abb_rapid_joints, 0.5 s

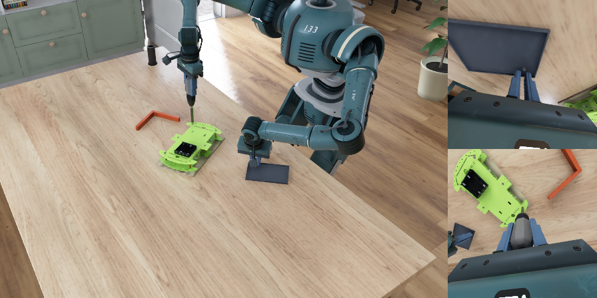R joints 113 42 -119 106 -78 73 58, 451 -185 200, 3 0 -100, 2 -100 0, 31. L joints 62 40 -88 102 -93 74 99, 359 111 23, -27 -23 -93, 64 -77 1, 9. Torso joints 385. Base. Camera 1107 1067 1017, -43 -67 -61, -84 54 0
T_ROB_R: MoveAbsJ [113.5,41.6,-118.6,106.3,-77.6,72.8,57.9], vmax, fine, tool0;
T_ROB_R: g_MoveTo 31.2;
T_ROB_L: MoveAbsJ [62.2,40.3,-88.4,102.1,-93.3,74.3,98.5], vmax, fine, tool0;
T_ROB_L: g_MoveTo 9.2;
Set_torso [385.0];
Set_base [0.0,0.0,0.0];

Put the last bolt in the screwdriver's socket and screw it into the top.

T_ROB_R: MoveAbsJ [113.2,41.5,-118.8,106.3,-77.9,72.5,57.9], vmax, fine, tool0;
T_ROB_R: g_MoveTo 0.4;
T_ROB_L: MoveAbsJ [61.7,39.9,-88.7,101.2,-93.6,73.9,98.0], vmax, fine, tool0;
T_ROB_L: g_MoveTo 9.6;
Set_base [-0.1,-0.1,0.0];
